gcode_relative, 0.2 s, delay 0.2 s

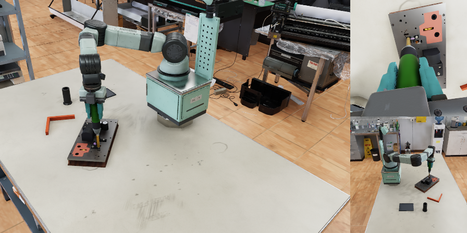R 468 16 213, 0 0 -100, 72 -70 0, 35. Camera 1001 1020 933, -59 -60 -54, -74 68 5

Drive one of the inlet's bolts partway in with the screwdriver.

G91 G1 X0.3 Y0.7 Z-1.3 A0.0 B0.0 C0.0 S25.5
